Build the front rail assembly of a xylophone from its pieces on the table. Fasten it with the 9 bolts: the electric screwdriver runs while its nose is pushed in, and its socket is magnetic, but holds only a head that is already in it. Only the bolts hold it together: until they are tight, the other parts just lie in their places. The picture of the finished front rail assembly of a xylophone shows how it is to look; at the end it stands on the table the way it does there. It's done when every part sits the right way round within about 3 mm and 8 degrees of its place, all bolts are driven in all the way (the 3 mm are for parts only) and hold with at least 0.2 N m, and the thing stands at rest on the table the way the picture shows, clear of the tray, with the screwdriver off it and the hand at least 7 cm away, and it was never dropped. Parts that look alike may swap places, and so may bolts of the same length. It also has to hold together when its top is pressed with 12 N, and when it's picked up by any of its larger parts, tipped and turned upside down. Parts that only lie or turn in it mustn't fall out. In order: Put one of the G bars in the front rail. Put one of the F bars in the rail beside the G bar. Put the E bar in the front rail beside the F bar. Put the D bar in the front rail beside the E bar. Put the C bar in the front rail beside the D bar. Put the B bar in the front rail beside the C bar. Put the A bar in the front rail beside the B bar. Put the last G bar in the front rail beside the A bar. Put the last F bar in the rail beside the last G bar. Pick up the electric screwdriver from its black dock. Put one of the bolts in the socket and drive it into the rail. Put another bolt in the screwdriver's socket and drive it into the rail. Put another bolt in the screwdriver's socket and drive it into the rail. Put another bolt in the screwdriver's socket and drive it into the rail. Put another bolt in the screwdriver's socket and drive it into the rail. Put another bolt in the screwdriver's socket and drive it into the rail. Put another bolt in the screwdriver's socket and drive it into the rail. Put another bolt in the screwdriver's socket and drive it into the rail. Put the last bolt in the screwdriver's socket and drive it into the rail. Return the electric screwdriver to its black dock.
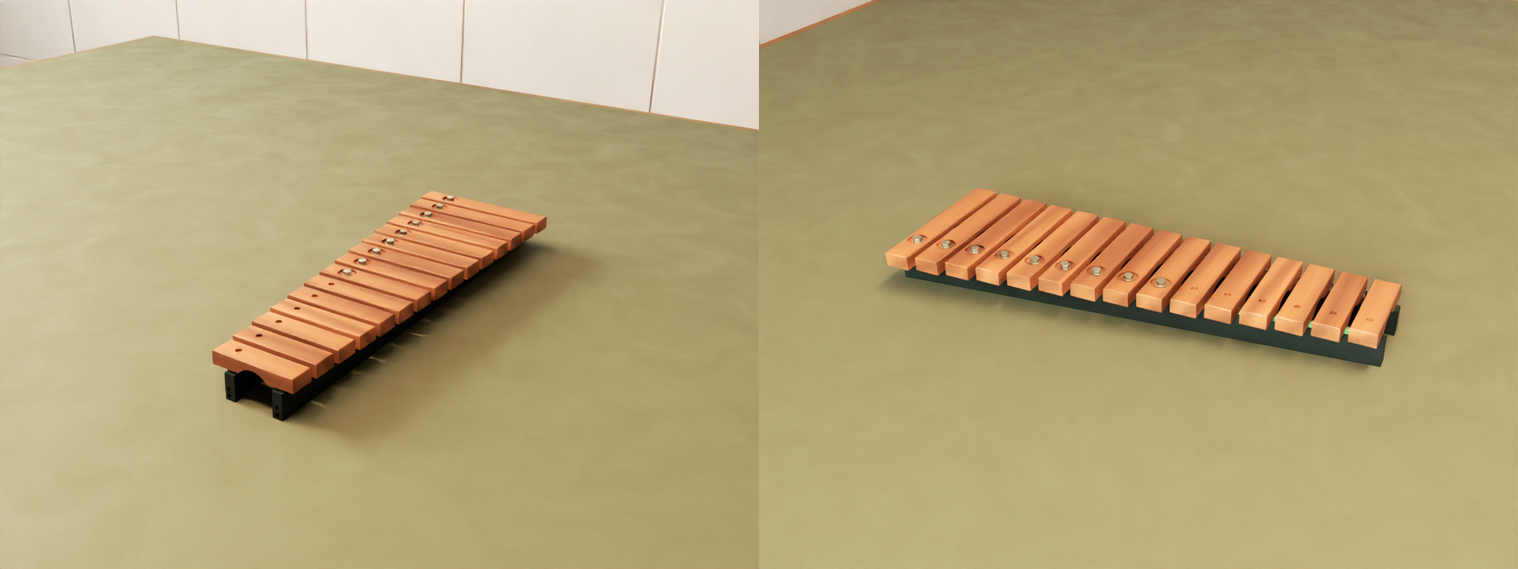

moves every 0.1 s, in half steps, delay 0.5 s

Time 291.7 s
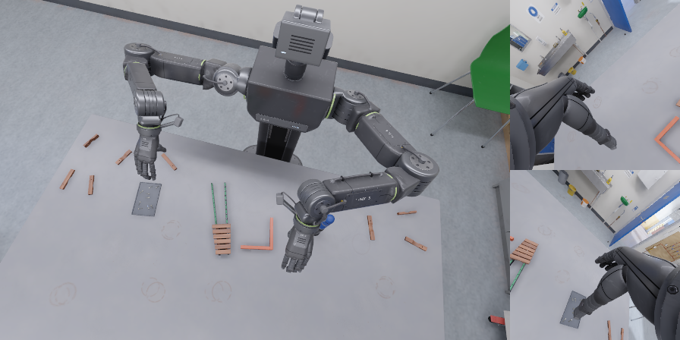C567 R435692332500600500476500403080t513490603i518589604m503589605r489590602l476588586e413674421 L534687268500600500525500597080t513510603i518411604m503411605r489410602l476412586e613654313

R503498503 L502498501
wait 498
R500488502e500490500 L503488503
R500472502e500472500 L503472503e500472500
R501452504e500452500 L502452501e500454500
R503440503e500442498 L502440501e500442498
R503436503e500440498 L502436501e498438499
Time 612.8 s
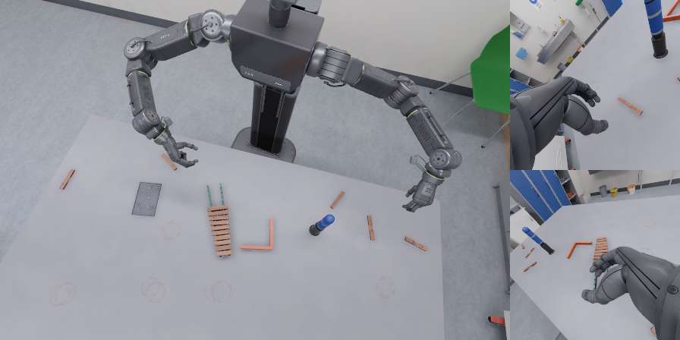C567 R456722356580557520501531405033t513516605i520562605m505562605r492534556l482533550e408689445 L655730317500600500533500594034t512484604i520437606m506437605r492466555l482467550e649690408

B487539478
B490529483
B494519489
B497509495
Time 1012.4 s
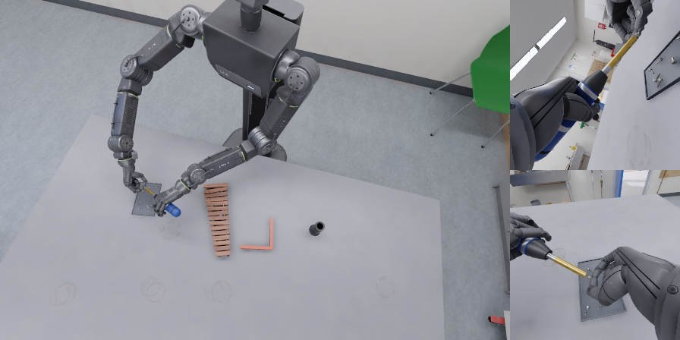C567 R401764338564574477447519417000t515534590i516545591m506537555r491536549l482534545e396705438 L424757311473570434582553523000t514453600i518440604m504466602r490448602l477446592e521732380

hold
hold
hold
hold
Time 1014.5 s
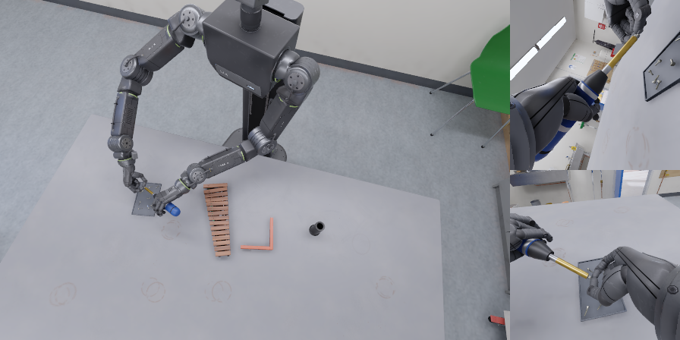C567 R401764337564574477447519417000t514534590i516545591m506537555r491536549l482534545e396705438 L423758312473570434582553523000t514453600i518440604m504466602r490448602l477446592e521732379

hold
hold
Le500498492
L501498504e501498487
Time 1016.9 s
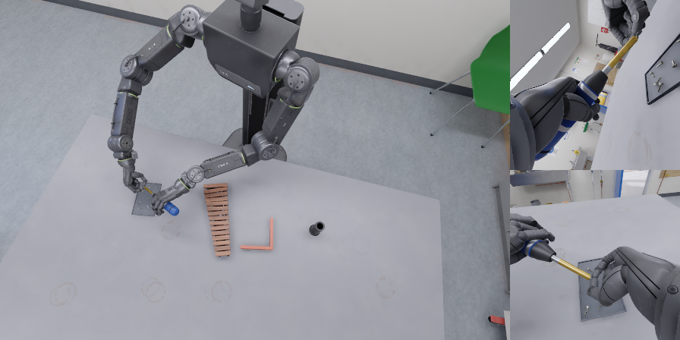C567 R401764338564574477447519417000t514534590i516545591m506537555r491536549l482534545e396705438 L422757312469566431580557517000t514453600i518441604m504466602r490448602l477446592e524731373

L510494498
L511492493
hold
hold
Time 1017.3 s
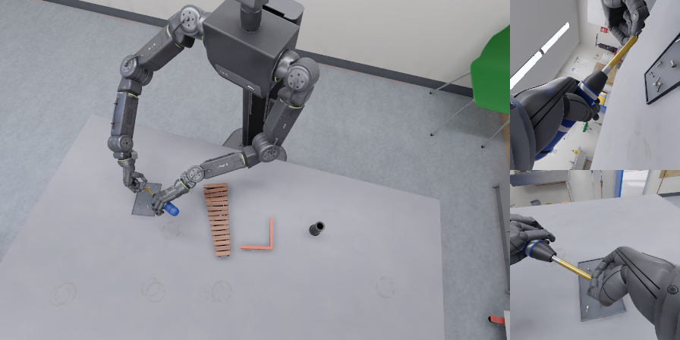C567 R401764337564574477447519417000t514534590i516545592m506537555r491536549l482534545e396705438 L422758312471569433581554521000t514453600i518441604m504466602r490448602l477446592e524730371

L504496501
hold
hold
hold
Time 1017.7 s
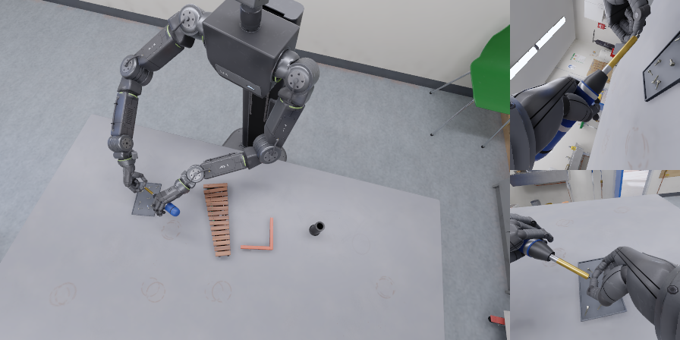C567 R401764337564574477447519417000t515534590i516545592m506537555r491536549l482534545e396705438 L423758311473571435582552523000t514453600i518441604m504466602r490448602l477446592e525730369

hold
hold
hold
hold
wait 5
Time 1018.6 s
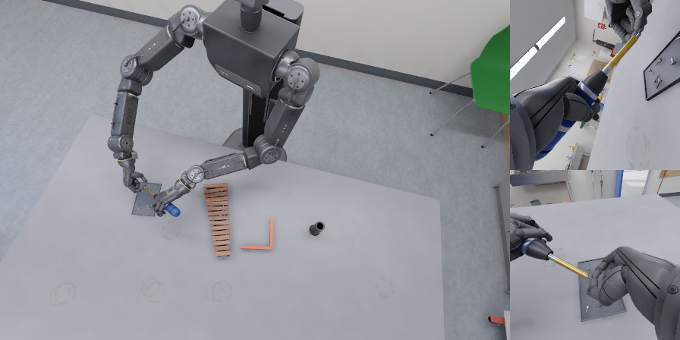C567 R401764337564574477447519417000t515534590i516545592m506537555r491536549l482534545e396705438 L424758311473571434582552523000t514453600i518441604m504466602r490448602l477446592e526730369

hold
hold
hold
hold
Rt500503498
hold
hold
hold
hold
hold
hold
hold
hold
hold
hold
hold
hold
hold
hold
hold
hold
hold
hold
hold
hold
hold
hold
hold
hold
hold
hold
hold
hold
Ri501496498
hold
hold
Ri500497498
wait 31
R504498501t500502499i500498499
Rt501500500i500499500
Rt500499500i500501500
Rt500498500i500502500
hold
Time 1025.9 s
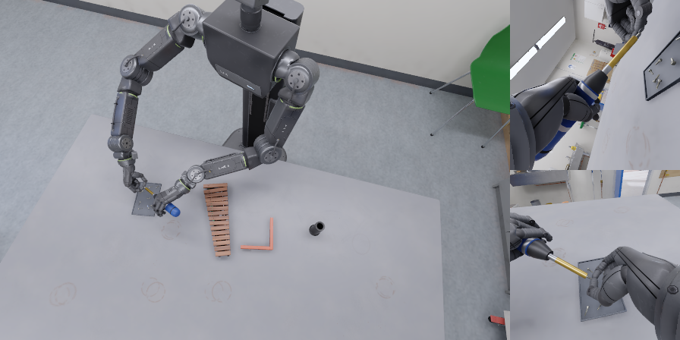C567 R401764337564574477447519417000t514533590i516544592m506537555r491536549l482534545e396705438 L424757311473571435582552523000t514453600i518441604m504466602r490448602l477446592e526730369

Rt500499500
Rt500497500i499504500m500500503r500500502l500500501
Rm500500505l500498502
Rm500500505r501498503l501498503
R502498501m500500502r500498503
Ri500501500m500500502l500500501 L506494499
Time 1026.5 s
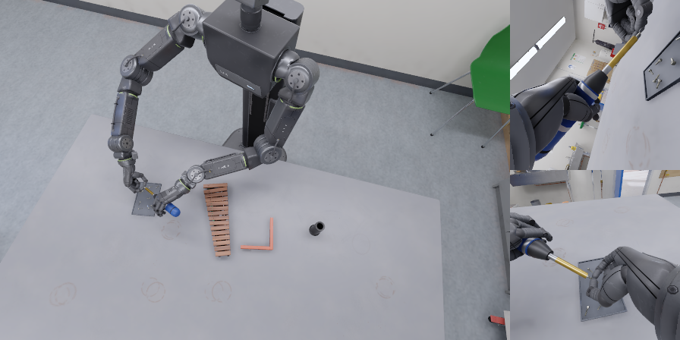C567 R401764337564574477447519417000t515532590i516546592m506537555r491536549l482534545e396705438 L424757311473571435582552523000t514453600i518441604m504466602r490448602l477446592e526730369

Rr500499502l500500501 L513490495
R499496502m500500502r500500502l500500501 L522480488498502499500
R491494506 L533464483495504497500
R494488510496500501500t500499500l500500501 L541440481488508495500
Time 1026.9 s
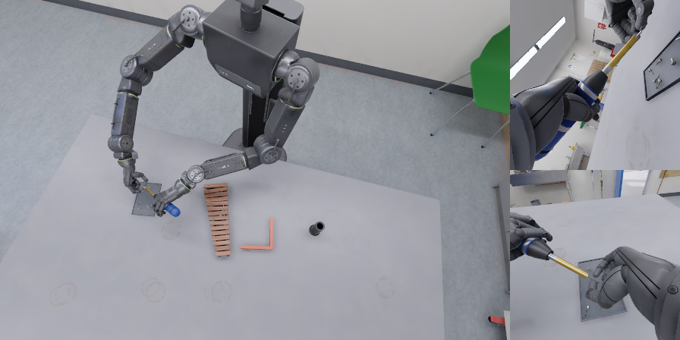C567 R401764337564574477447519417001t514529590i515550592m506536560r492534552l482532547e396705438 L424757311473571435582552523000t514453600i518441604m504466602r490448602l477446592e526730369

R507484513490500501500r500500501 L544414485481514490500e561476433
R536480511482498501500 L545396489474518486500
R568478507471496501500l500501501 L545386489469522483500
R583478501468494502500i500501500 L544386487466524482500
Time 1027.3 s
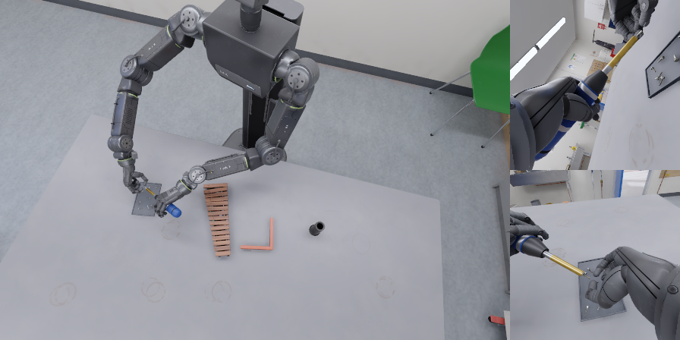C567 R400764338564574477447519417002t514529590i515551592m506536561r492533554l482532548e396705438 L426756310473570434582552522000t514453600i518441604m504466602r490448602l477446592e527730367

R581482500469496502500 L544388487466524482500e561428414
R562486499479496499500 L544400487466524482500
R535492501487498499500 L544412487466524482500
L545426489466524482500
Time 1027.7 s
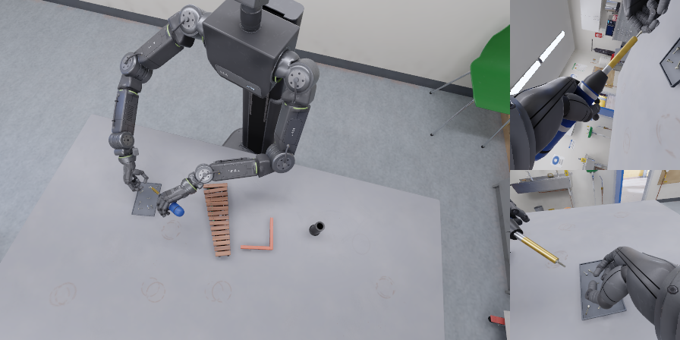C567 R402761339563572472448513416003t514528590i515551592m506536562r492533555l482532549e395705442 L432741307471564428587549509000t514453600i518441604m504466602r490448602l477446592e537727358

L546440488466524482500
L548456488466524482500
L550470485466524482500
L548486486466524482500
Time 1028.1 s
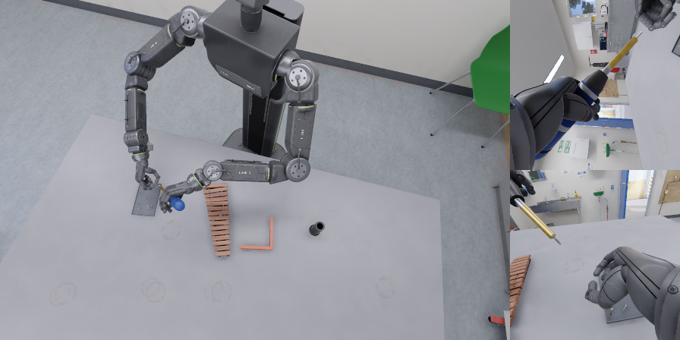C567 R414758338564568463450499414003t514528590i515552592m506536562r492533555l482533550e397708447 L439723305467551421591539487000t514453600i518441604m504466602r490448602l477446592e548716344

R502498501 L548502486466524482500
L545520484466524482500
L545534484466524482500
L547548484466524482500
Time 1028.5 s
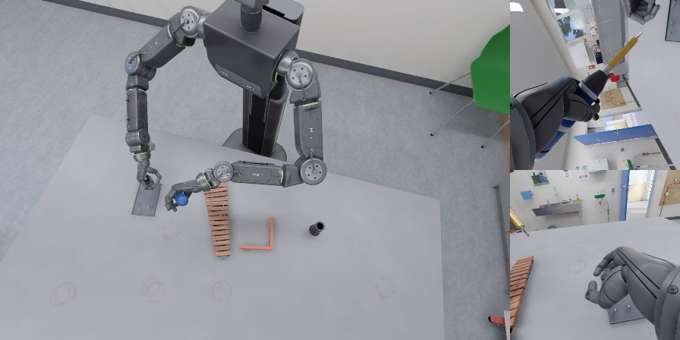C567 R415758338564567462450498413003t514528590i515552592m506536562r492533555l482533550e397709448 L446714303461540417591527470000t514453600i518441604m504466602r490448602l477446592e559705336

L548560486468524481500
L550570485468524481500
L550576487466522482500
L545578489471520483500
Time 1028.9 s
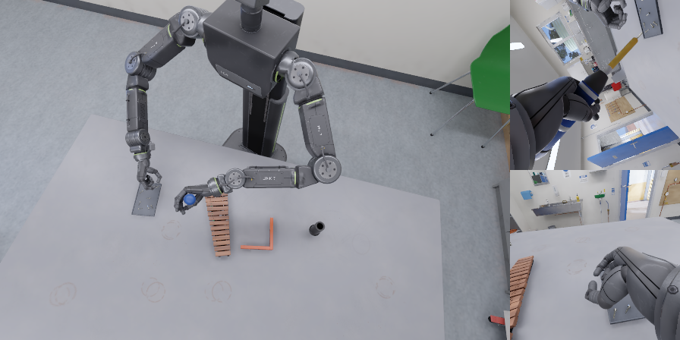C567 R415758338564567462450498413003t514528590i515552592m506536562r492533555l482533550e397709448 L453713300453527416588509453000t514453600i518441604m504466602r490448602l477446592e568697334

L533574493478514487500t499488495i500504499m500505497r500503500l500502500
L520562497488508493500
L509546502l500502500
L503528503
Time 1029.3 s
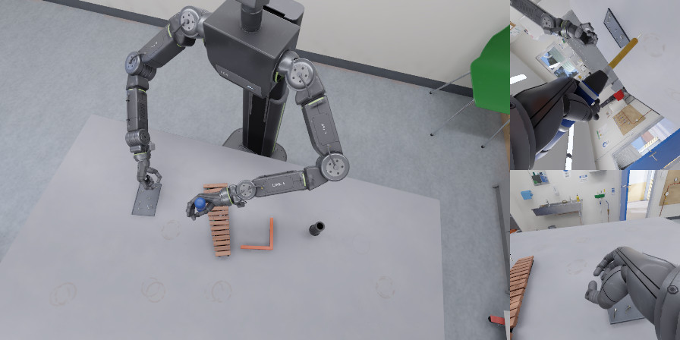C567 R415758338564567462450498413003t514528590i515552592m506536562r492533555l482533550e397709447 L461723297443516419580489441000t514453600i518441604m504466602r490448602l477446592e575696336

L501512504501500498500t500487494
L500504502
hold
Lt500486494i500502500
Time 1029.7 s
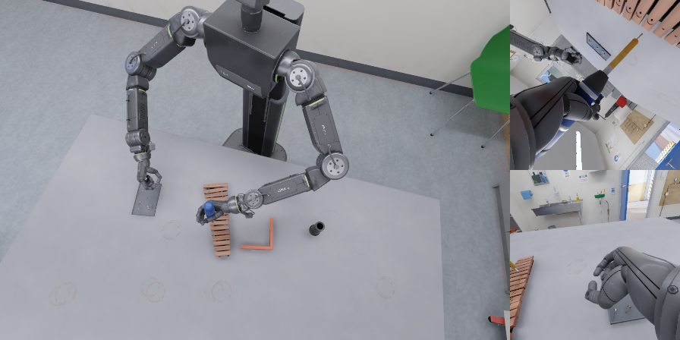C567 R415758338564567462450498413003t514528590i515552592m506536562r492533555l482533550e397709447 L467736295436508424573474436000t514454601i518442604m504466602r490450602l477448592e578702340

hold
hold
Lt500485492
hold
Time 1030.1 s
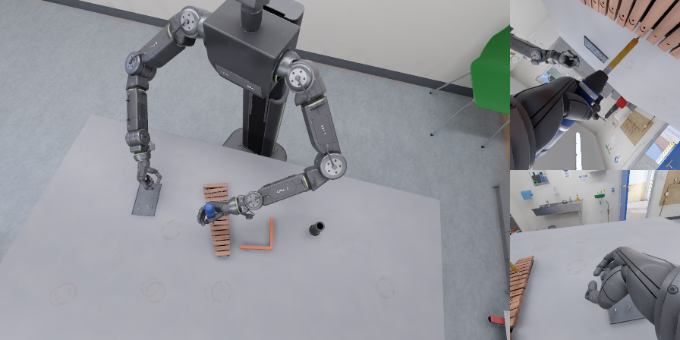C567 R415758338564567462450498413003t514528590i515552592m506536562r492533555l482533550e397709447 L467739295436509424572473436000t514454601i518442604m504466602r490451602l477449592e577704342

hold
Lt499487494
hold
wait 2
Lt500486493
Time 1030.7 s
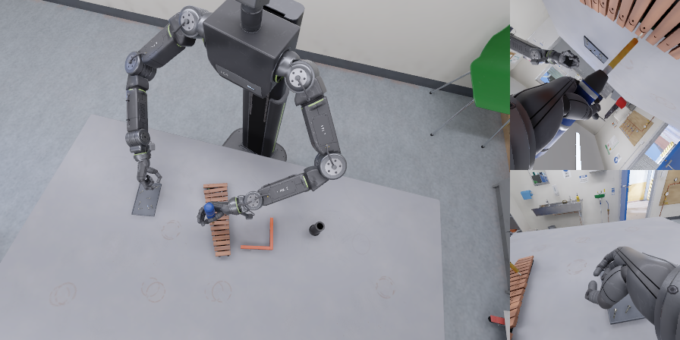C567 R415758338564567462450498413003t514528590i515552592m506536562r492533555l482533550e397709447 L467739295436509424572473436000t514453601i518440604m504465602r490451602l477449592e577704342

hold
hold
hold
hold
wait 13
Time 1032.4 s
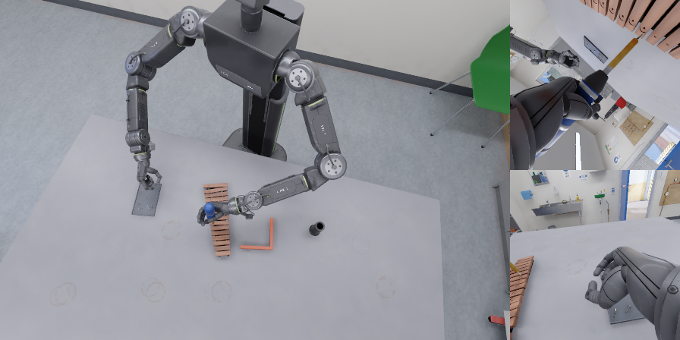C567 R415758338564567462450498413003t514528590i515552592m506536562r492533555l482533550e397709447 L467739295436509424572473436000t514453601i518440604m504465602r490451602l477449592e577704342

hold
hold
hold
hold
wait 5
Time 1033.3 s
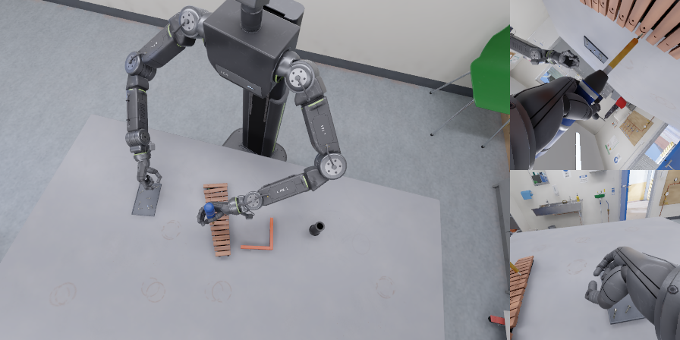C567 R415758338564567462450498413003t514528590i515552592m506536562r492533555l482533550e397709447 L467739295436509424572473436000t514453601i518440604m504465602r490451602l477449592e577704342

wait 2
L502500501502500500500
L504502499506500500500
L504504499
L504504499506500500500
L502504501
L502504501
L500504502
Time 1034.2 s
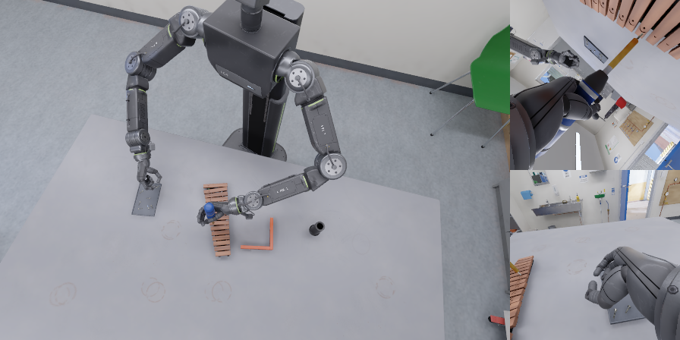C567 R415758338564567462450498413003t514528590i515552592m506536562r492533555l482533550e397709447 L467739295436509424572473436000t514453601i518440604m504465602r490451602l477449592e577704342

L500506502
hold
hold
hold
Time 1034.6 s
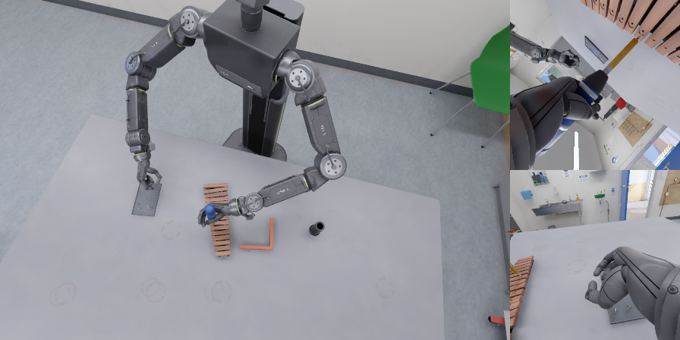C567 R415758338564567462450498413003t514528590i515552592m506536562r492533555l482533550e397709447 L468741295436511424572476435000t514453601i518440604m504465602r490451602l477449592e577704342

hold
Lm500506497
hold
hold
